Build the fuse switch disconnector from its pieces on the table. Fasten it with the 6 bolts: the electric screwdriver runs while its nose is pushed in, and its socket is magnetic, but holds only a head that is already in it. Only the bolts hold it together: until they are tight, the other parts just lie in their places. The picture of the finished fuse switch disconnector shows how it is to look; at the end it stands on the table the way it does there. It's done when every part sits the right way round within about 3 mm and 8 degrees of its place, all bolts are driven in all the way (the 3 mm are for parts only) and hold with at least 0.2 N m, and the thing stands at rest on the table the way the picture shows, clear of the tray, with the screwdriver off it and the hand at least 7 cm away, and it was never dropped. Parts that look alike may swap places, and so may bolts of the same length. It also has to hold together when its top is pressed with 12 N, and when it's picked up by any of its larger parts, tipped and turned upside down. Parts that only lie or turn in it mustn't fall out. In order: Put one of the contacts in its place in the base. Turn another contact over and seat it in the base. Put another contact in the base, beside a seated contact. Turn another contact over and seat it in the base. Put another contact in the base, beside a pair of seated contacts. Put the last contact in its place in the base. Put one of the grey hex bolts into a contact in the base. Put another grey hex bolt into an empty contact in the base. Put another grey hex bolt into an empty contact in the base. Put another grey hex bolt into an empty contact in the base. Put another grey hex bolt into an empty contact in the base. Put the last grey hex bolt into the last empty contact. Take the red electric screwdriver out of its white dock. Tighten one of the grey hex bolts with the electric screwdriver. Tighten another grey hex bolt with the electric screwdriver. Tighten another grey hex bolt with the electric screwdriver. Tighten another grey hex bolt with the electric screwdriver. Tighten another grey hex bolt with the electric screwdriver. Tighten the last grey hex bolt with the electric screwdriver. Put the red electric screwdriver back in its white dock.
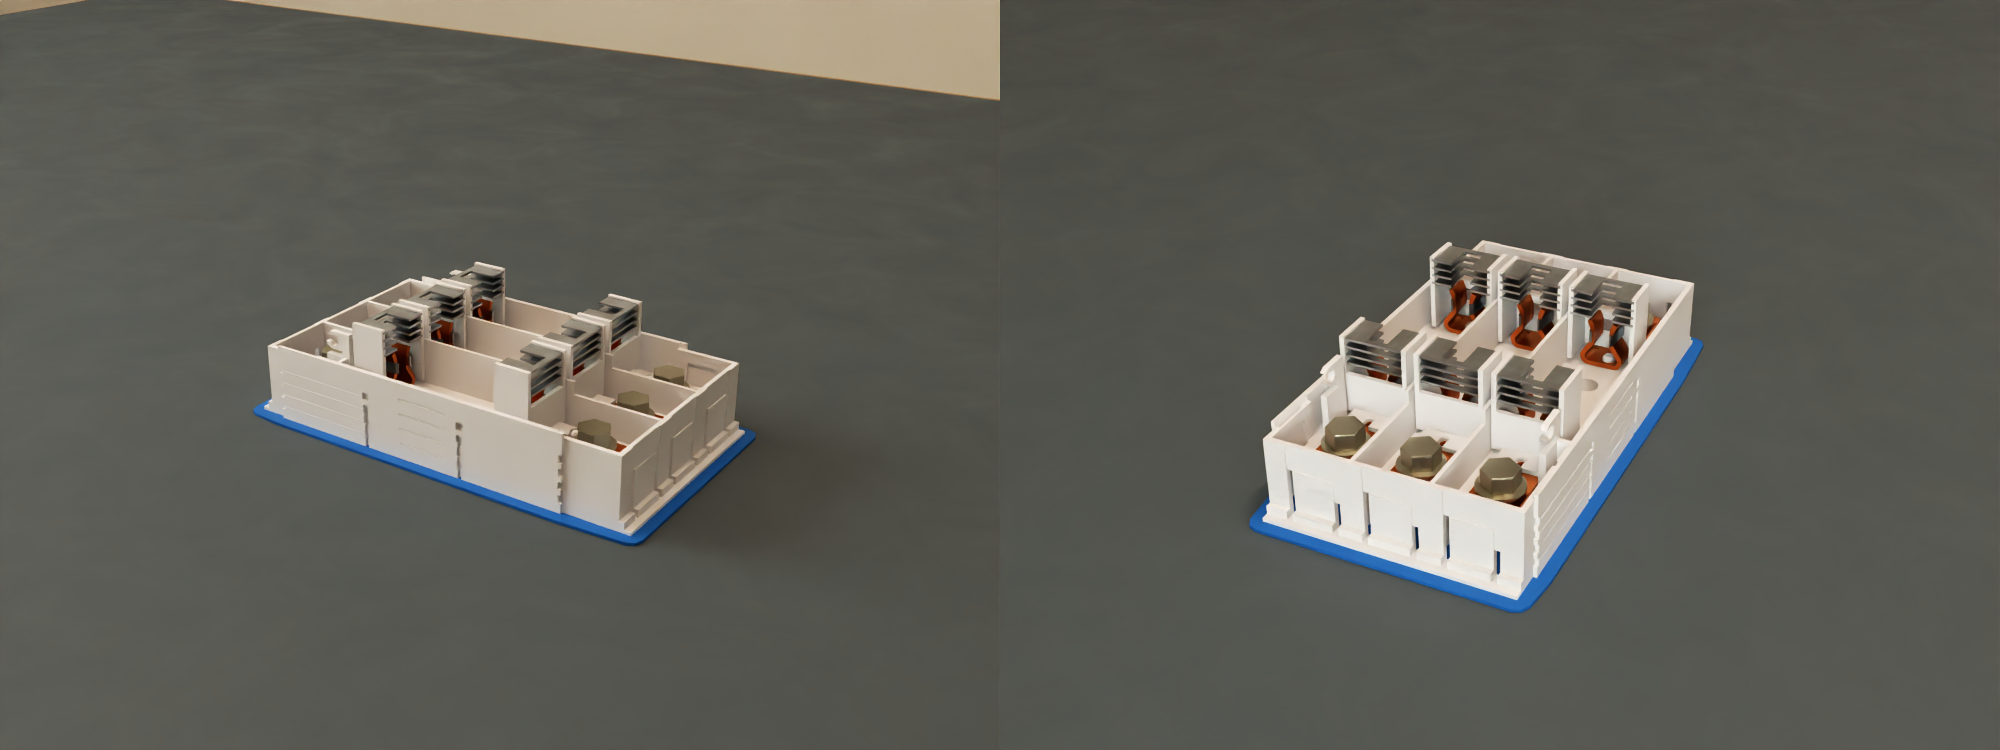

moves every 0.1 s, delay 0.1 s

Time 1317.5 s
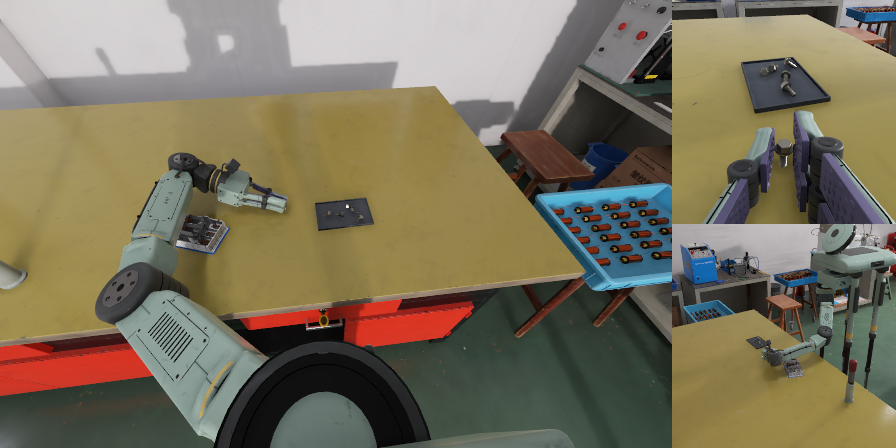C551 R460626375594531486486500401014e421600296

hold
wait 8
R500500500499500500500
R500501500498500499500
R500501500497500499500
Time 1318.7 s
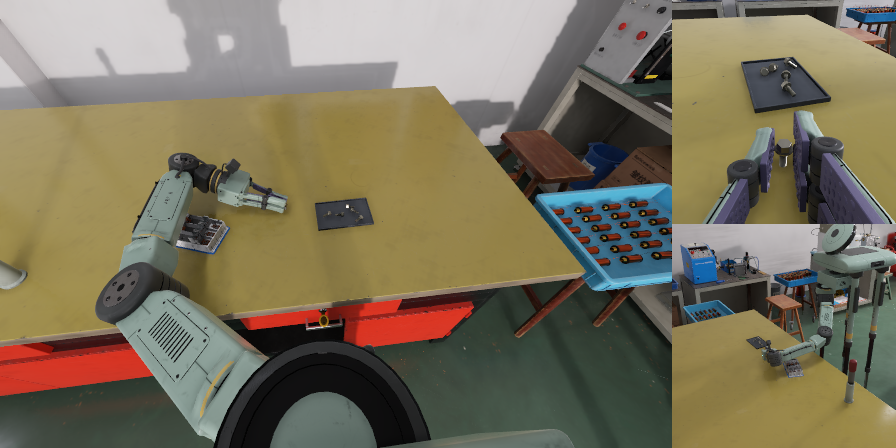C551 R460626375594531486486499401014e421600296

R499502500497500498500
R500502500497500499500
R500502501498500499500
R501502501
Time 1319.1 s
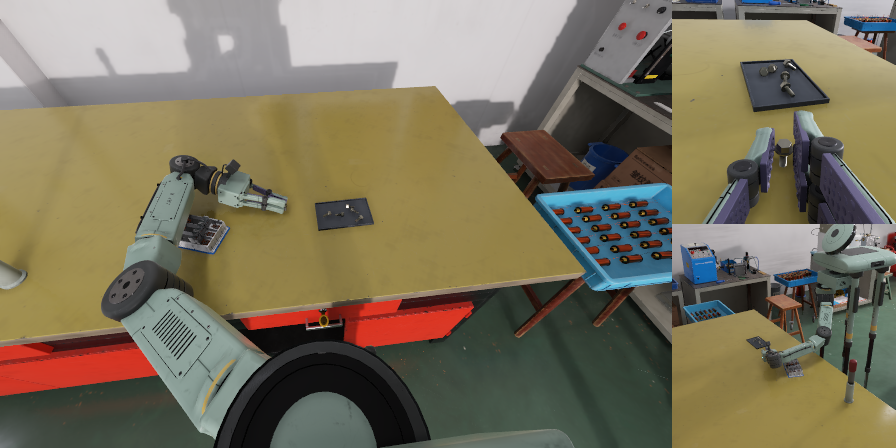C551 R459627375595529485486495401014e422601297

R500502500
R500503500499500500500
R500500500500500500500
hold
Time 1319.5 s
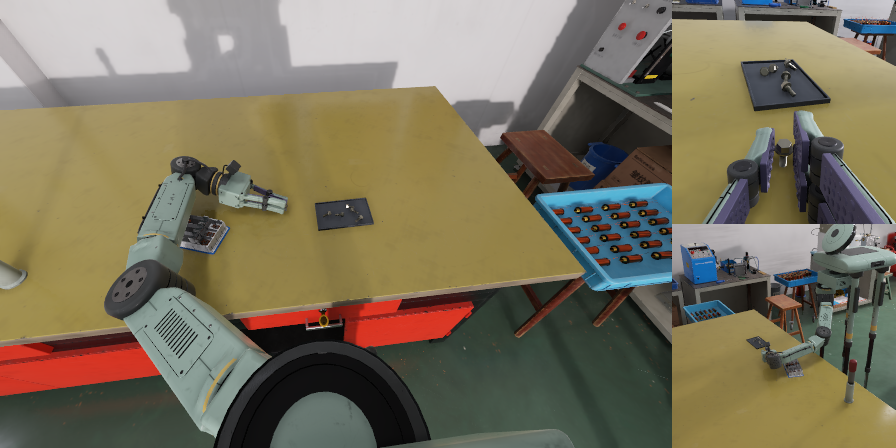C551 R459628376595528485486495401014e422601298

hold
hold
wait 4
R500500500499500500514
R500500500499500500508
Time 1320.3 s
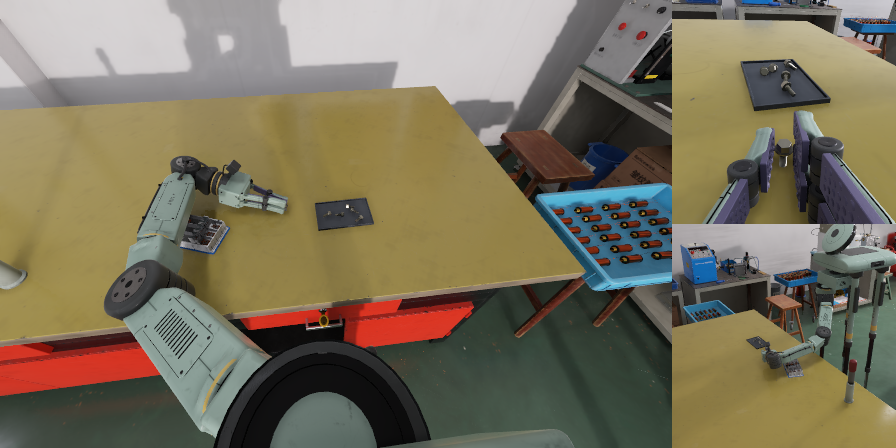C551 R460628376595528485486494401016e422601298

hold
hold
hold
R500500500500499503500
R500499500500497506500
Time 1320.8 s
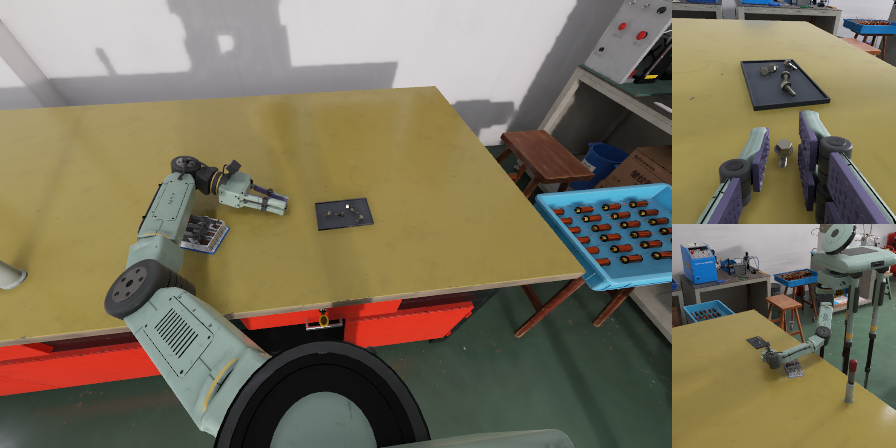C551 R460628376595528485486494401022e422601297

R501498499500494510500
R501497499500493513500
R501497499500492516500
R501498499499492517500
